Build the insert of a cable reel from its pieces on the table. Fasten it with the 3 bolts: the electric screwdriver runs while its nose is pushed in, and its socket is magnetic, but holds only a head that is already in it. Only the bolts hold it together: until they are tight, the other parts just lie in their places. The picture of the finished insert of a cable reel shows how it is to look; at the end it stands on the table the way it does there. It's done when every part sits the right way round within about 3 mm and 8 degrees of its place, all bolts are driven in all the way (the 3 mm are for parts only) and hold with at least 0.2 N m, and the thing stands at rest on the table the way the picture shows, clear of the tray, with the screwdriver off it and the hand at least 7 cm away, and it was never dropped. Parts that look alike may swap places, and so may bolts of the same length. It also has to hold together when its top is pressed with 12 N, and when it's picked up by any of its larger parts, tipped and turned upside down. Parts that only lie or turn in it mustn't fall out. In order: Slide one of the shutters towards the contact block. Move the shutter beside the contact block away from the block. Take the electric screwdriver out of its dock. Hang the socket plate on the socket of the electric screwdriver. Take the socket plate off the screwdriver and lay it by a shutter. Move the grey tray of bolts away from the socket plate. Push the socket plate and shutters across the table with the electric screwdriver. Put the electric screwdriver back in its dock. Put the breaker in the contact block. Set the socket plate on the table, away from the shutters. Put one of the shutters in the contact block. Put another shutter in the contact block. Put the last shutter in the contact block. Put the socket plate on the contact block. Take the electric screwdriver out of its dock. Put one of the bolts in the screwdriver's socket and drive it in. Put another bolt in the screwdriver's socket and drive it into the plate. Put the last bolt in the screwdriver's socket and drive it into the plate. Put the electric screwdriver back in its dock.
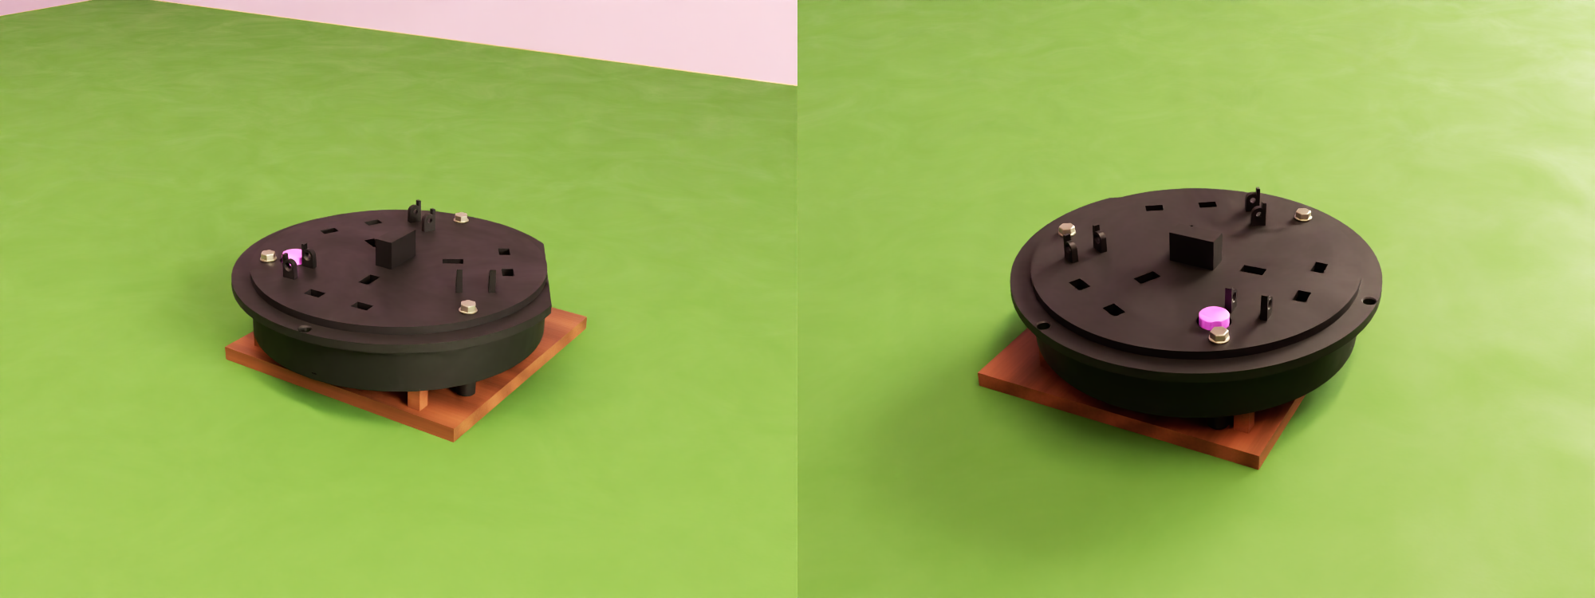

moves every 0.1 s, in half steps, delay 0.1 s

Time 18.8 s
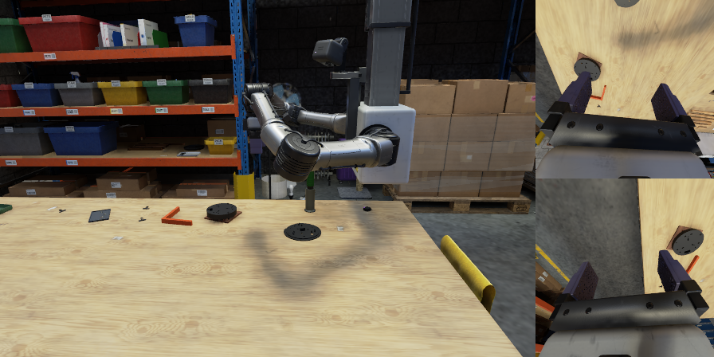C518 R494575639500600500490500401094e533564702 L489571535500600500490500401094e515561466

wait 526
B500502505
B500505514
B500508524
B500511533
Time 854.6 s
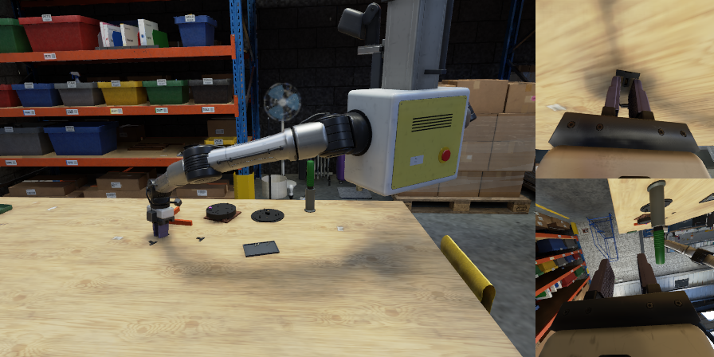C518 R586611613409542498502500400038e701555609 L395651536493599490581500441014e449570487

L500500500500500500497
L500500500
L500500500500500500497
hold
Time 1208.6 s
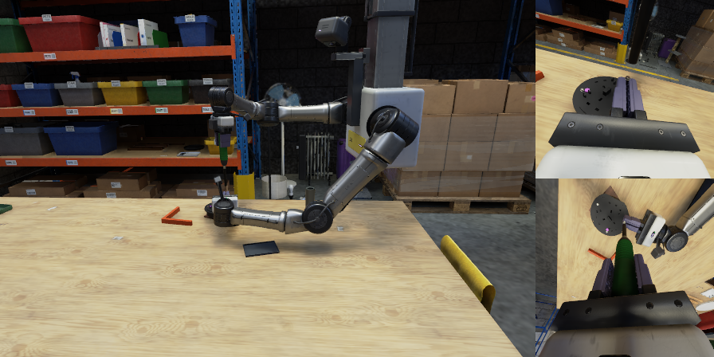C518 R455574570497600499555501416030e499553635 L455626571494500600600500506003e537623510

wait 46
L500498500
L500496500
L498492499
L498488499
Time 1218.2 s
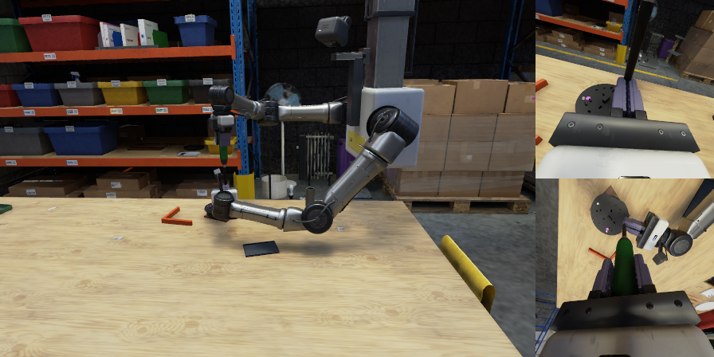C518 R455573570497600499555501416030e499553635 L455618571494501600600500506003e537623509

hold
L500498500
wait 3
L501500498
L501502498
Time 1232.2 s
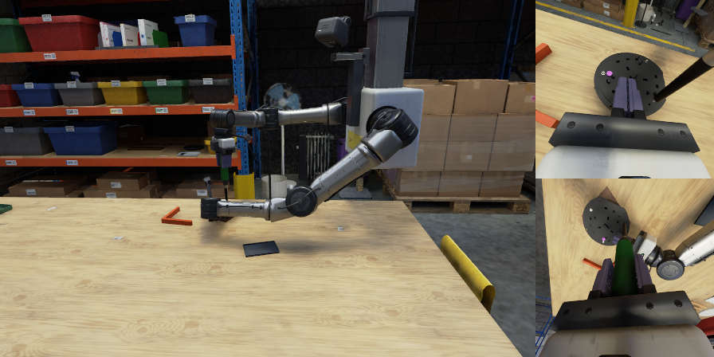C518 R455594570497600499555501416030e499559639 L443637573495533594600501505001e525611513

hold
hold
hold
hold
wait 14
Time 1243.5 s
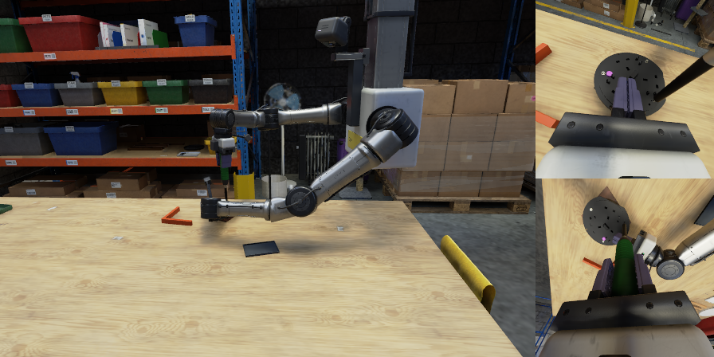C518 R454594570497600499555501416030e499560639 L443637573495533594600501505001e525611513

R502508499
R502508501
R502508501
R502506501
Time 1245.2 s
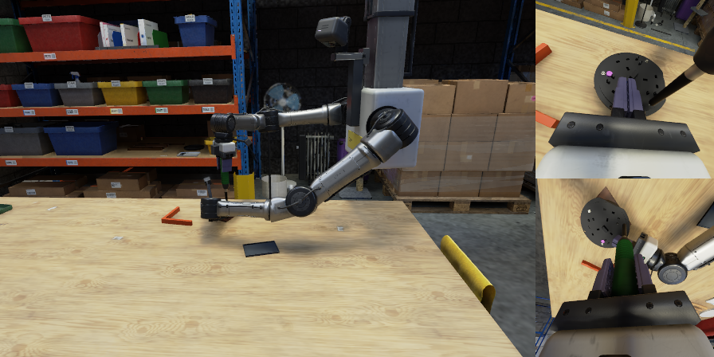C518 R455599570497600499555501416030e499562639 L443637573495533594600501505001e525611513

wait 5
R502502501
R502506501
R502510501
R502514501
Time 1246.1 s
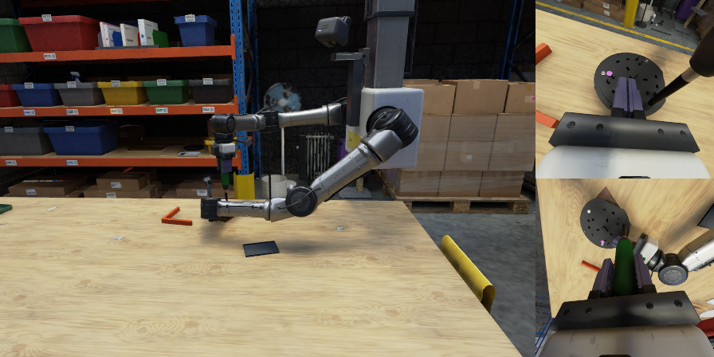C518 R455599570497600499555501416030e499562639 L443637573495533594600501505001e525611513

hold
hold
R504510501
R504512501
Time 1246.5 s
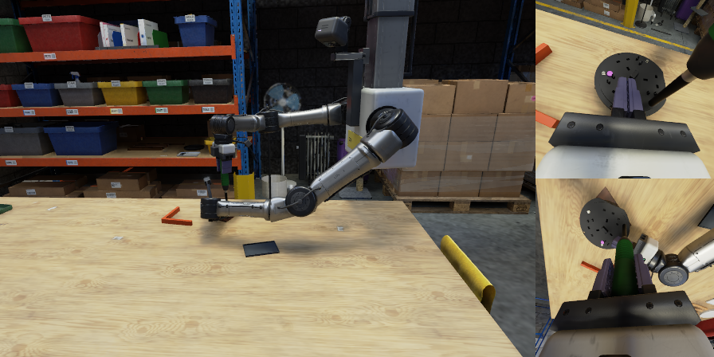C518 R454600570497600499555500416030e500563639 L443637573495533594600501505001e525611513

hold
R504514499
hold
hold
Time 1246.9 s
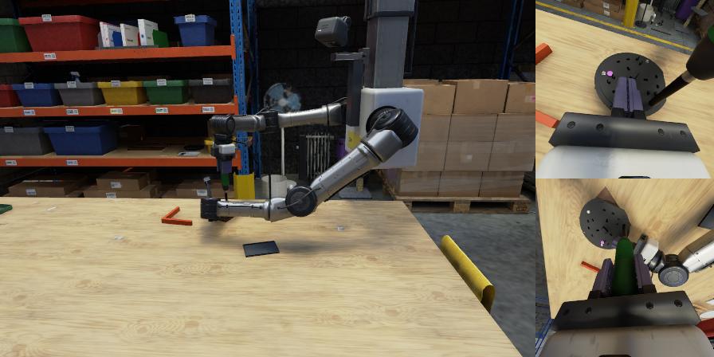C518 R454600570497600499555500416030e500563639 L443637573495533594600501505001e525611513

hold
R504514501
hold
hold
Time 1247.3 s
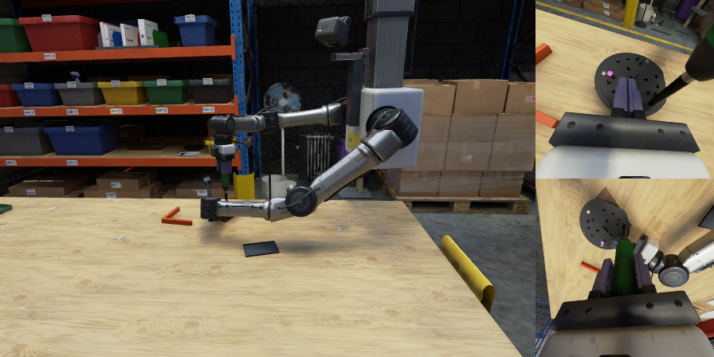C518 R454600570497600499555501416030e500563639 L443637573495533594600501505001e525611513

hold
hold
hold
R504514499
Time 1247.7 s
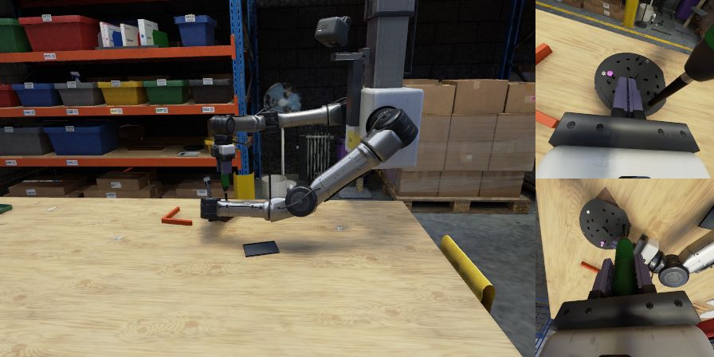C518 R454601570497600499555500416030e500563639 L443637573495533594600501505001e525611513

hold
hold
R504514501
hold
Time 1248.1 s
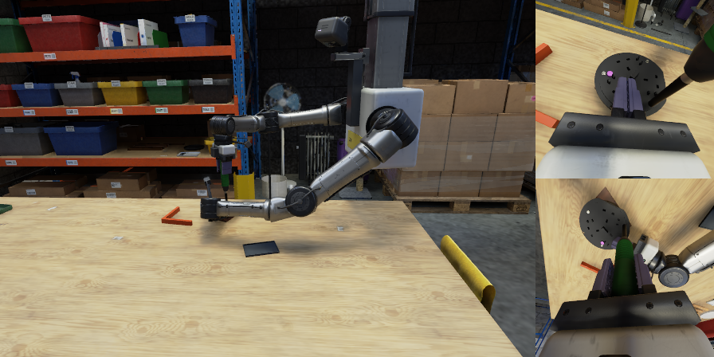C518 R454601570497600499555501416030e500563639 L443637573495533594600501505001e525611513

hold
hold
R504514501
hold
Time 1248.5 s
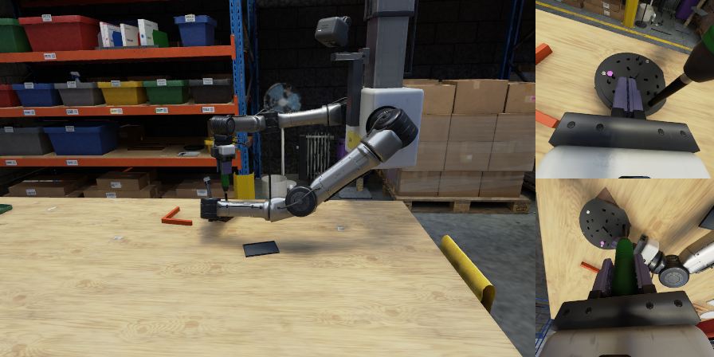C518 R454601570497600499555501416030e500563639 L443637573495533594600501505001e525611513

hold
R504514499
hold
hold
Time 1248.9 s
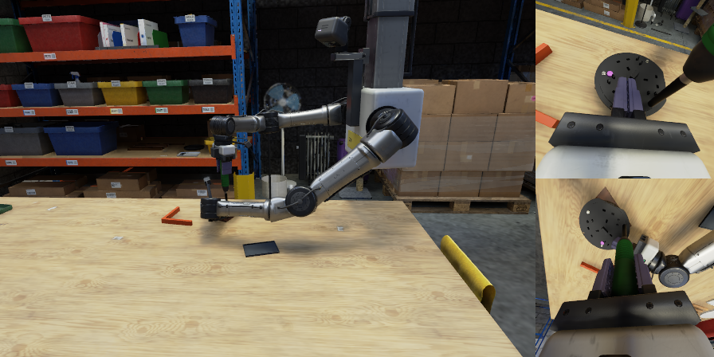C518 R454601570497600499555501416030e500563639 L443637573495533594600501505001e525611513

R504514501
hold
hold
hold
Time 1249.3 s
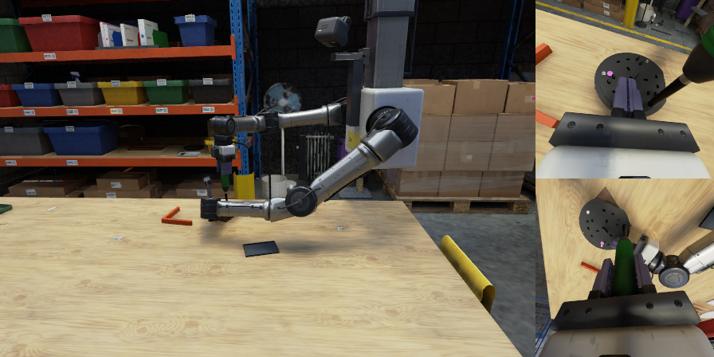C518 R454601570497600499555500416030e500564639 L443637573495533594600501505001e525611513

hold
R504514499
hold
hold
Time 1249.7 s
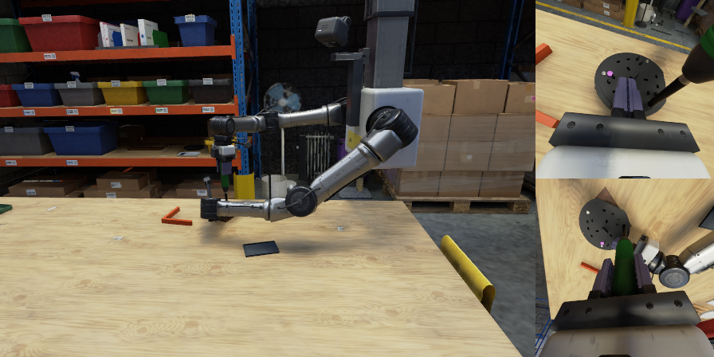C518 R454601570497600499555500416030e500564639 L443637573495533594600501505001e525611513

hold
R502514501
hold
hold
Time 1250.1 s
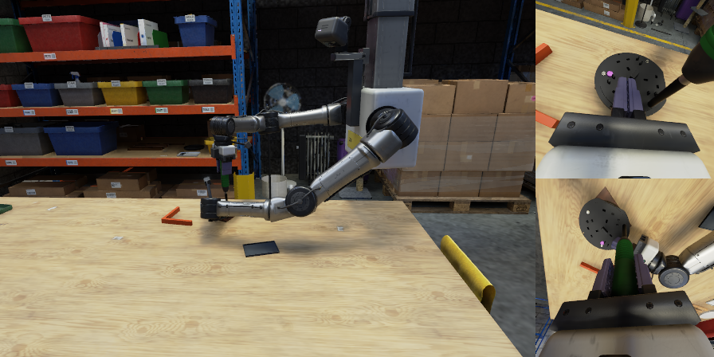C518 R454601570497600499555500416030e500564639 L443637573495533594600501505001e525611513

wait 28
R504512499
R504508499
R504504501
R504500501
R504494501
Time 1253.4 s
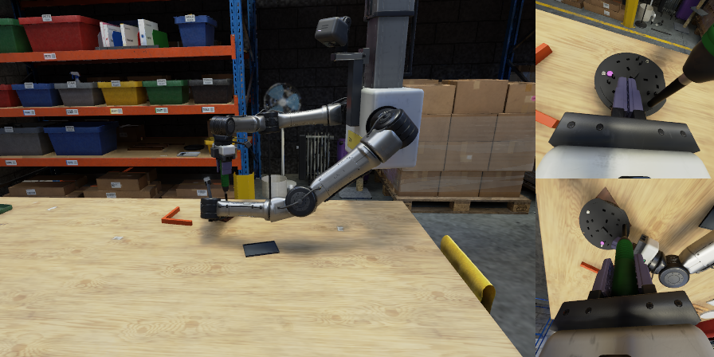C518 R454601570497600499555500416030e500563639 L443637573495533594600501505001e525611513

R504486501
R502476501
R500460500 L504510499
R500454500 L503508497
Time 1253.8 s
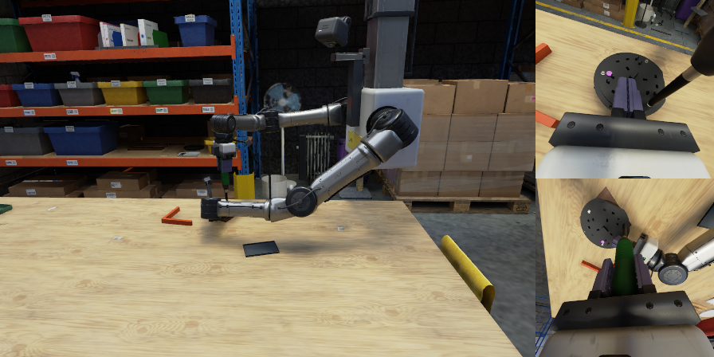C518 R455597570497600499555501416030e499561639 L443637573495533594600501505001e525611513

R502446499 L504500493497500497540
R503444497 L504484485498500499540
R501448496 L501464471500500500540
R499458498 L498446454500500500540
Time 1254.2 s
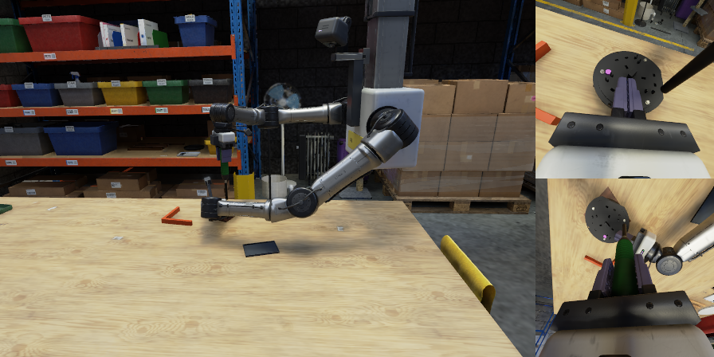C518 R455586570497600499555501416030e499555638 L444634571495534594600500505001e526611510

R496470499 L501436442498500499540
R498484499 L506432433500500500540
L507436434500500500537
L504448445
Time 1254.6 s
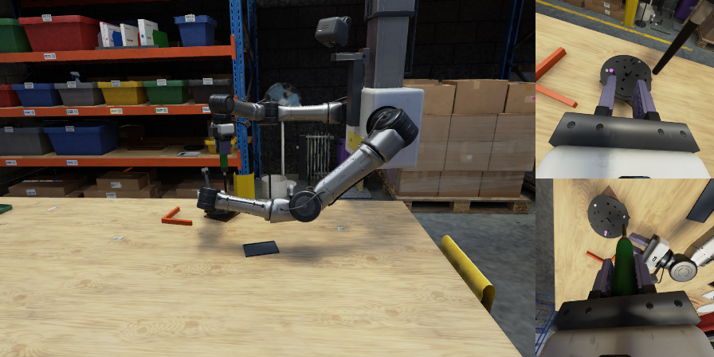C518 R455581569497600499555501416030e499553637 L444621558494535594600500506037e527611499

L502462461
R499498502 L500478477
L499490489
hold
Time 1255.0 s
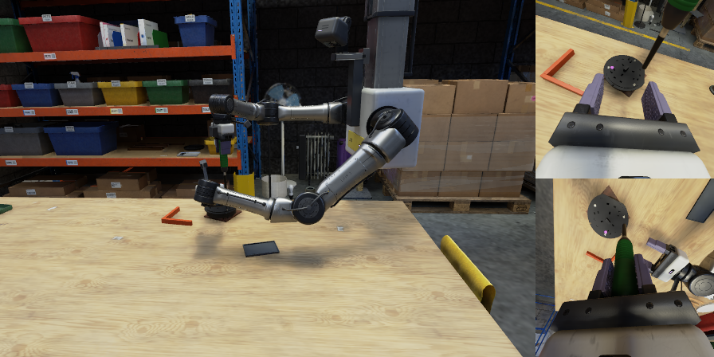C518 R455581569497600499555501416030e499553637 L445614551495535594600500506060e527609495

hold
L500500500
hold
hold
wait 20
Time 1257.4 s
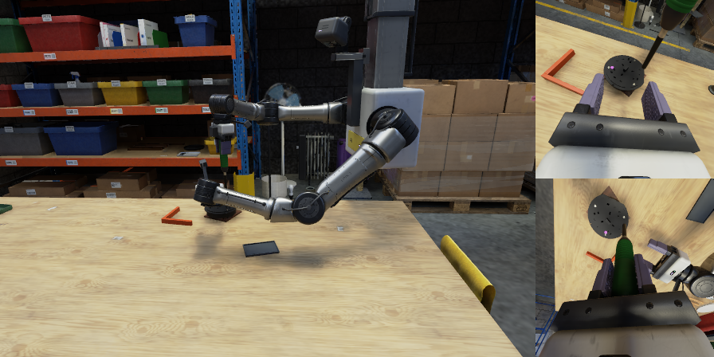C518 R455581569497600499555501416030e499553637 L445613551495535594600500506060e527609495

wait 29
B499495499
B497483496
B495467492
B493454488
B492447486
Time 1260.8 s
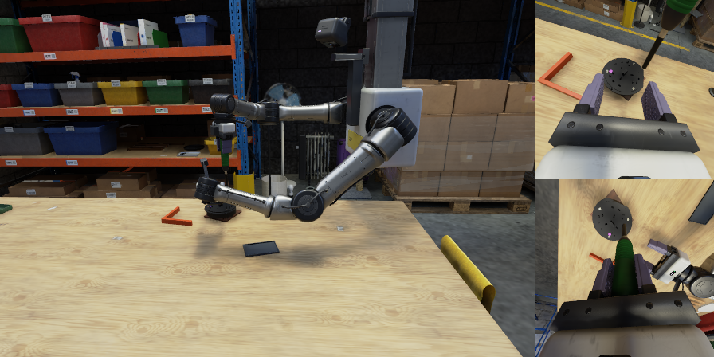C518 R456581580497600499553501415030e502553651 L445613561496535594600500504060e527609509

B492446486
B494452488
B496464491
B498480495
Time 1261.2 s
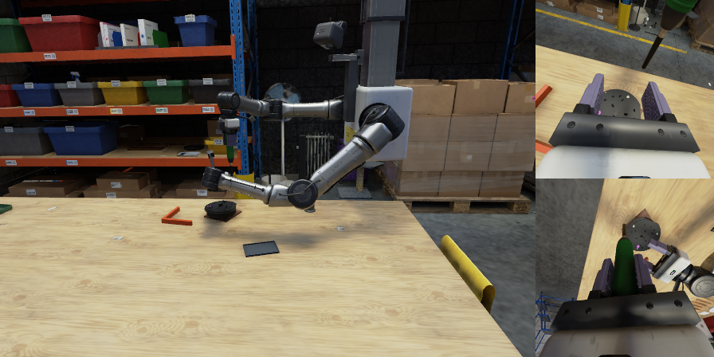C518 R458581610497600499550501413030e506553676 L447614592500534594600500500060e526609532

hold
hold
hold
hold
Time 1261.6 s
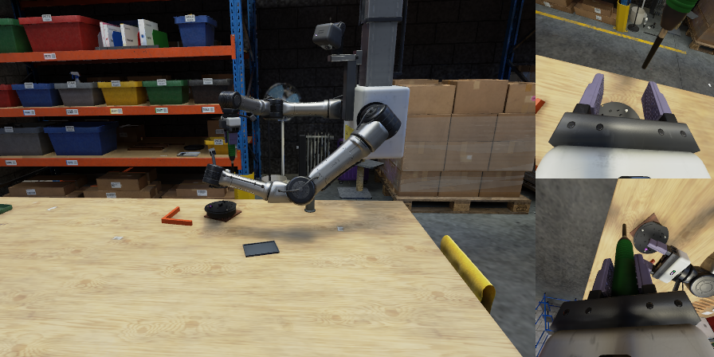C518 R458581612497600499550500413030e506553677 L447613594500535594600500500060e526609533

hold
hold
hold
hold
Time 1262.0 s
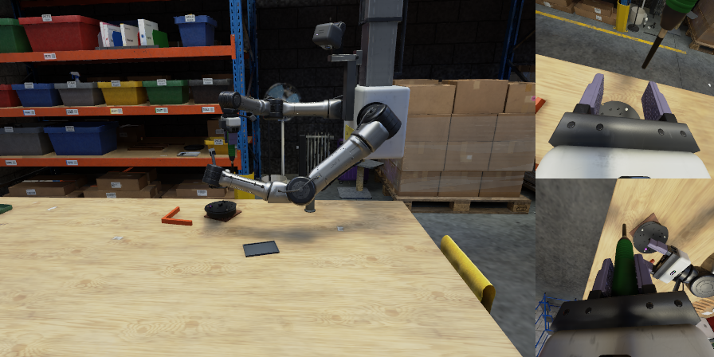C518 R458581613497600499550501413030e506553677 L447613595500535594600500500060e526609534

hold
hold
hold
hold
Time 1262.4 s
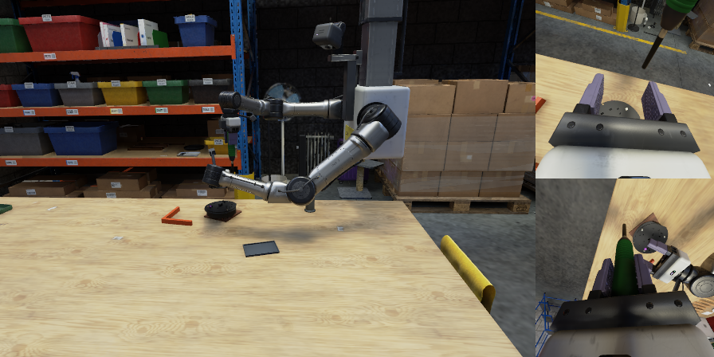C518 R458581612497600499550501413030e506553677 L447613594500535594600500500060e526609534

hold
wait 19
R507498498 L505502495496500501500
R520498495 L516508488487500501500
R539496488e502494515 L533516476475500500500
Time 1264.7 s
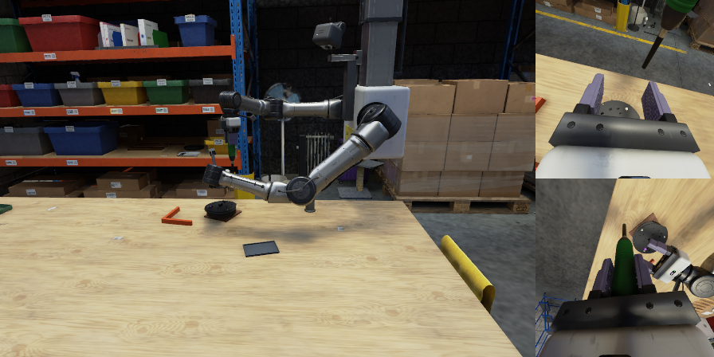C518 R459581612497600499550501413030e506553678 L448614594500537593600501500060e527610532

R559496481e503482519 L550522462463500498500e528510443
R580494474 L566528447451500499500
R593494471e502482515 L579532436440500498500
R602490467e503470511 L587528432436500499500e534490418
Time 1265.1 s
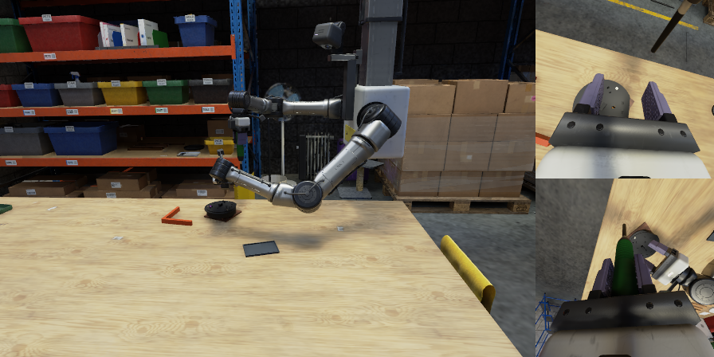C518 R473580608496600499550501413030e507550682 L460619585500563578600500500060e534611517

R606494468 L587532430434502501500
R605498472 L589536431434502499500
R603488470 L591524429434500499500
R600494467e498490477 L582524433438500498500
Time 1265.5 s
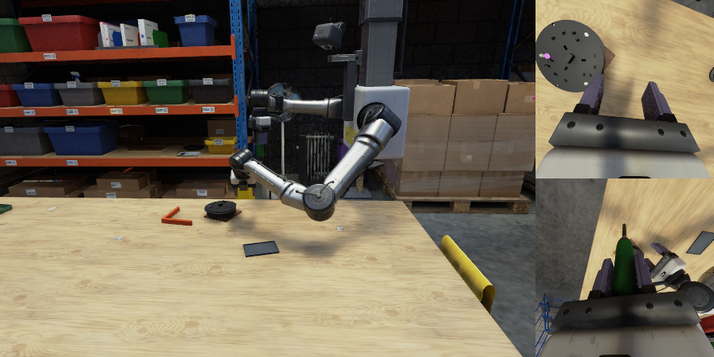C518 R495579601496600499549501413030e507548681 L478625570500592540600501499060e540608502

R601494465 L570518440444500500500e513474458
R600494467 L556512455457500499500e506464462
R600494467 L539508469469502498500
R600498469 L522506481482502497500
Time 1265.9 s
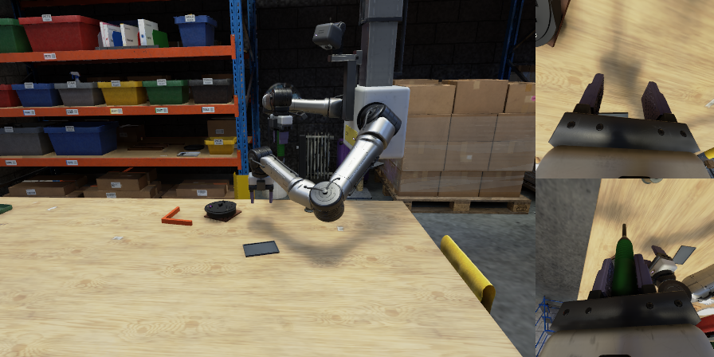C518 R516578594496600499549501413030e506545673 L493629559500600505600500500060e542603495

R598498473
R585502475 L502500499498500499500
R570504479
R547506486
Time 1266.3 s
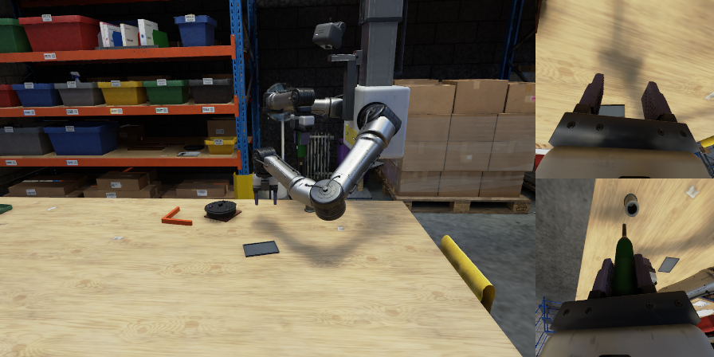C518 R536579588497600499550501413030e506544663 L495629557500600499600500499060e542602495

R527508493
R511508497
R504504499
hold
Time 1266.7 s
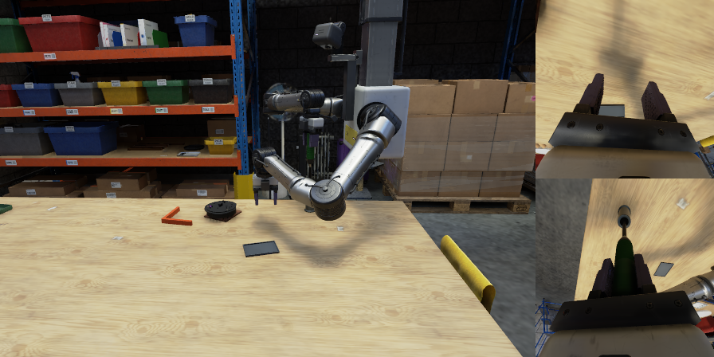C518 R541580587497600499549501413030e507545660 L494629557500600499600500499060e542602495

hold
hold
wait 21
R500502500
R499508502
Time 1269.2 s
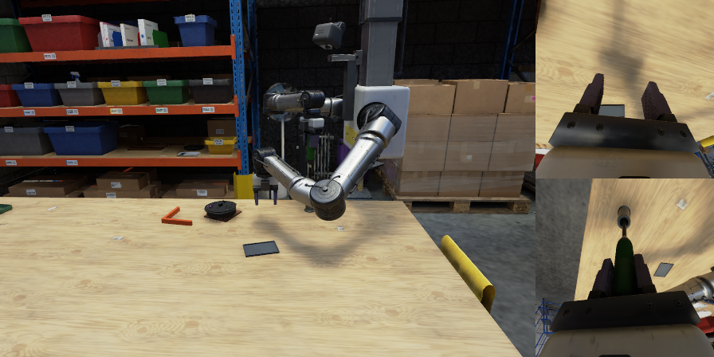C518 R541581587497600499550501413030e507545660 L494629557500600499600500499060e542602495

R499516502
R499524502
R499534502501500498500
R499544502
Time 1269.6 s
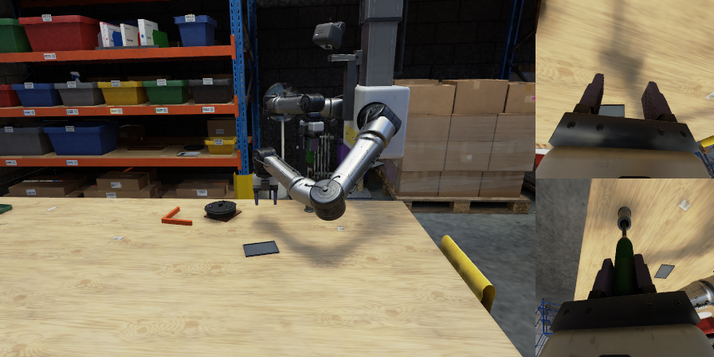C518 R541586587497600499550501413030e506548661 L494629557500600499600500499060e542602495

R500552500
R501558498
R501556498
R502548499
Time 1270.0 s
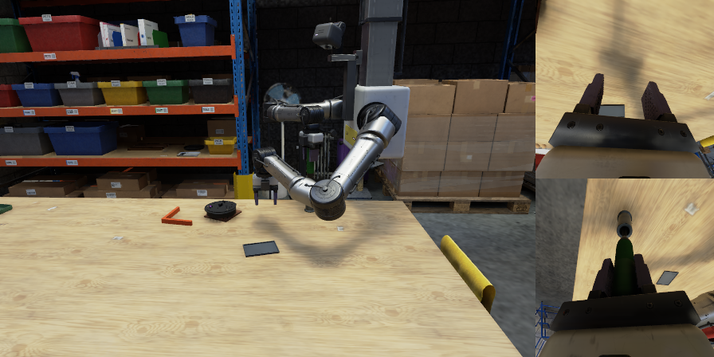C518 R541598587498600499550500413030e506556661 L494629557500600499600500499060e542602495

R500540500
R499534502
R499526502
R499520502
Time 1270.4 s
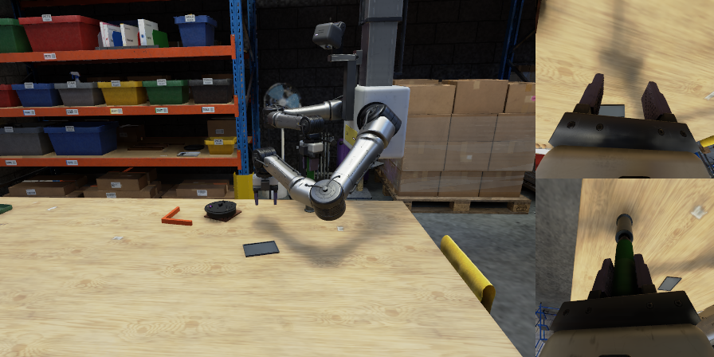C518 R541606587498600499550500413030e506561661 L494629557500600499600500499060e542602495

R498514501
R498510501
R500508500
hold
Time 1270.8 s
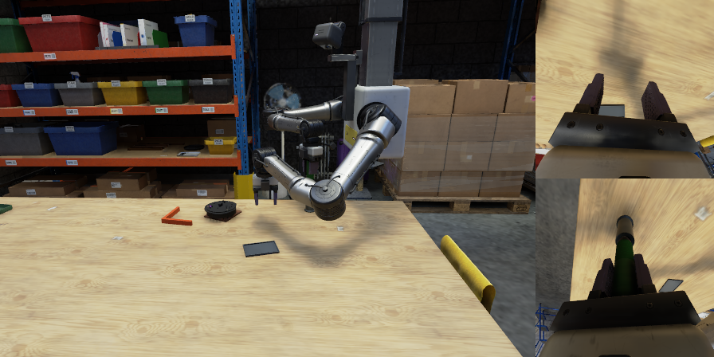C518 R541609588498600499550500413030e507563662 L494629557500600499600500499060e542602495

R500502500
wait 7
R500500500500500500518
hold
hold
hold
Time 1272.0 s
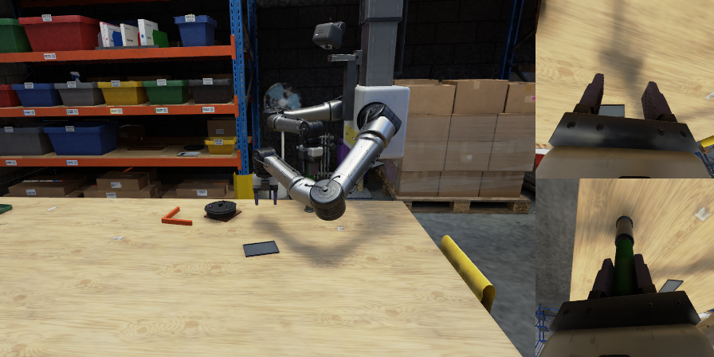C518 R541609587498600499550500413031e507563662 L494629557500600499600500499060e542602495

hold
hold
hold
hold
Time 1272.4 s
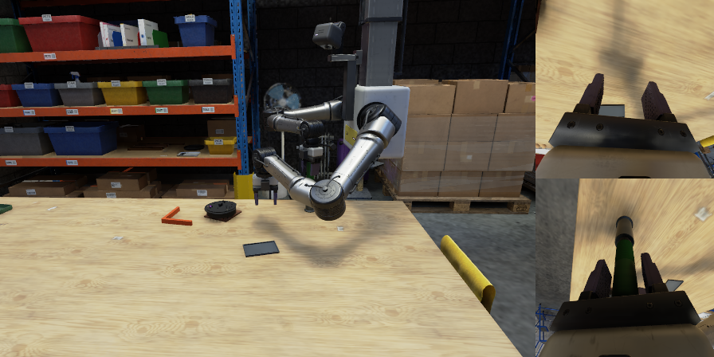C518 R541609587498600499550500413048e507563662 L494629557500600499600500499060e542602495

R500496500 L500500500500500500520
R500488500
R499472502
R499458502
R498448501
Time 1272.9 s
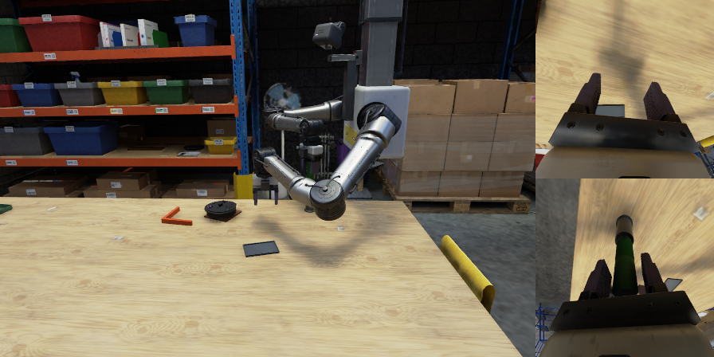C518 R541605588498600499550500413048e506560662 L494630557500600499600500499077e542602495

R498440501
R500444500500500500532
R500456500
R500474500
